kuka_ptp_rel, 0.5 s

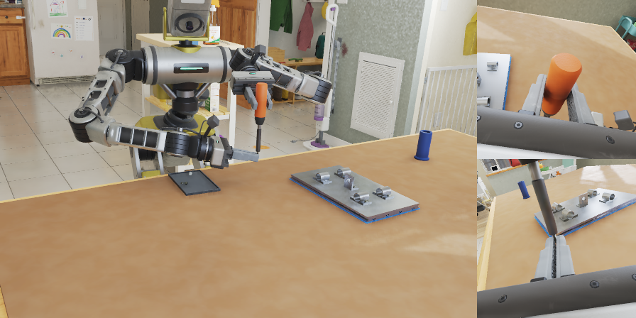R joints 62 29 -74 84 -45 28 -72, 528 64 835, 20 96 -18, 98 -20 0, 3. L joints 80 30 -67 120 24 -92 69, 537 74 983, 92 -6 -38, -7 -100 0, 30. Torso joints 251. Base. Camera 1709 -435 1285, -88 34 -34, 34 94 4

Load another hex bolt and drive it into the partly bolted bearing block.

R: PTP_REL {A1 0.12, A2 0.18, A3 -0.13, A4 0.17, A5 -0.08, A6 0.04, A7 0.18}
R: GRIP(13.6)
L: PTP_REL {A1 0.03, A2 -0.11, A3 0.01, A4 -0.12, A5 -0.01, A6 0.00, A7 -0.03}
L: GRIP(19.7)
